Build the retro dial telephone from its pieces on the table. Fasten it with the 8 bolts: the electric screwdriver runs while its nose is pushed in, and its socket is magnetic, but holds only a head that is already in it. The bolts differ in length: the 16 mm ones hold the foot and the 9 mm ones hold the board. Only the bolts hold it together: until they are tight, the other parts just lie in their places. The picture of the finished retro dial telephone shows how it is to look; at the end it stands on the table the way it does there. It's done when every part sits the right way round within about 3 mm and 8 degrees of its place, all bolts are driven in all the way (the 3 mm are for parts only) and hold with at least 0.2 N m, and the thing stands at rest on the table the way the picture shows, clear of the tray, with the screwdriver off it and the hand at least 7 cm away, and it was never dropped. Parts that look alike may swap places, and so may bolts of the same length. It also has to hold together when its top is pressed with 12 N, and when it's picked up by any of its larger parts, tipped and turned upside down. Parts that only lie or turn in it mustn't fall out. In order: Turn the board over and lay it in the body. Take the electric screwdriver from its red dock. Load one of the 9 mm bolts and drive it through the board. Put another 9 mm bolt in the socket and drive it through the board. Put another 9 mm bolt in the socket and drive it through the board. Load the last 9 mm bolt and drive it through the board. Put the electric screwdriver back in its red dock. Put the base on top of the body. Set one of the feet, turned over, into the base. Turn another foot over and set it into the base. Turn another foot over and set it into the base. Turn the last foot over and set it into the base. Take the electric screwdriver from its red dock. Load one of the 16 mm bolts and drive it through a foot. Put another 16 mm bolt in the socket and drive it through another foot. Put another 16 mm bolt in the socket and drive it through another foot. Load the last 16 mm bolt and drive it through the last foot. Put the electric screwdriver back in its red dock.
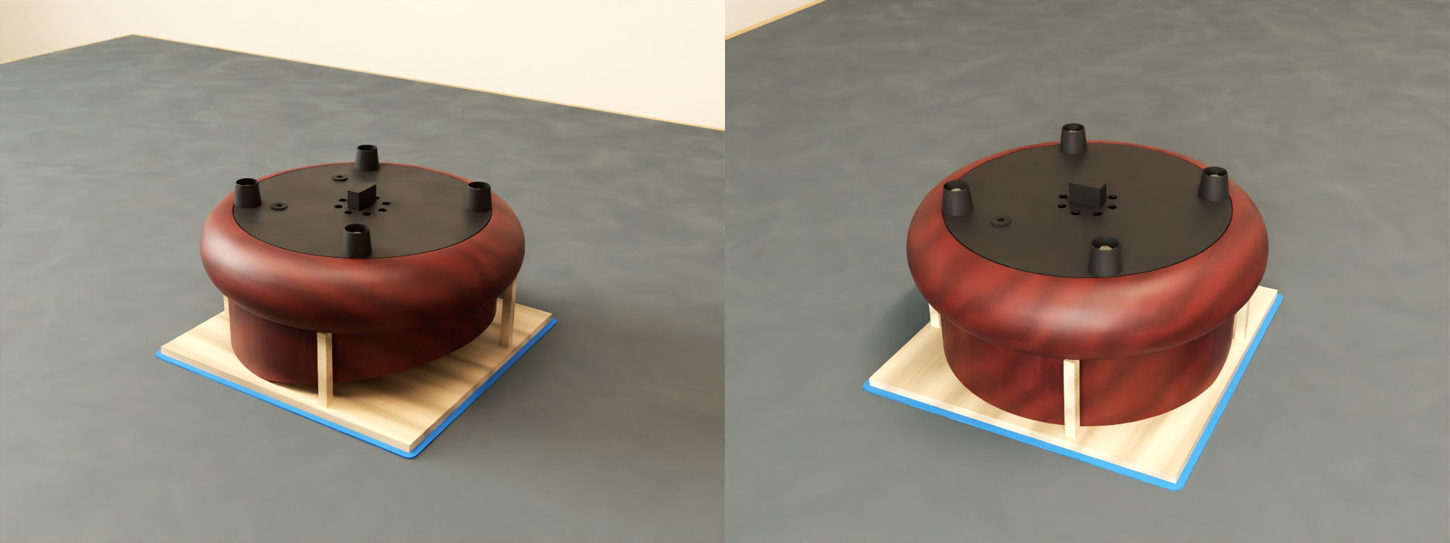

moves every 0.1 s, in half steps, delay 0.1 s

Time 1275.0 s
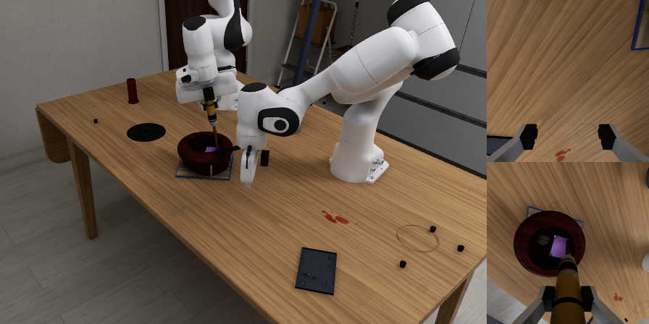C532 R478660588515599507597484519030e478554689 L511689529500600499514501599070e612577520

R500492500
R500492500
R500492500
R500494500
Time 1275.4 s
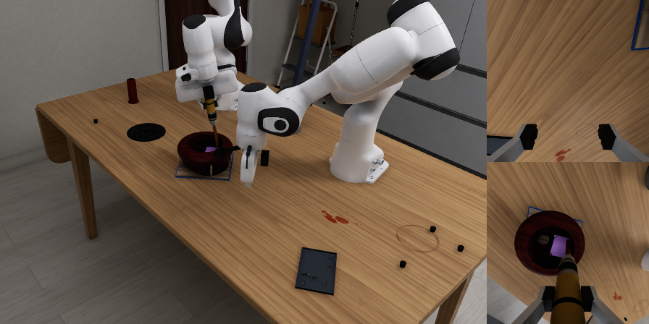C532 R478659588515599507597484519030e479553690 L511689529500600499514501599070e612577520

R500494500
R500492500
hold
hold
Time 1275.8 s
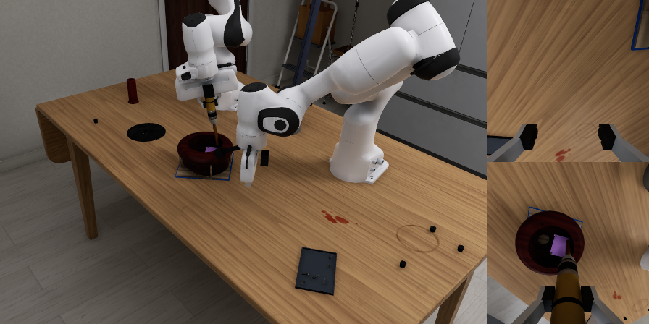C532 R478658588515599507597484519030e479553691 L511689529500600499514501599070e612577520

hold
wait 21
R496498498501510502500
R490498493501524504500
R485496486499540506500
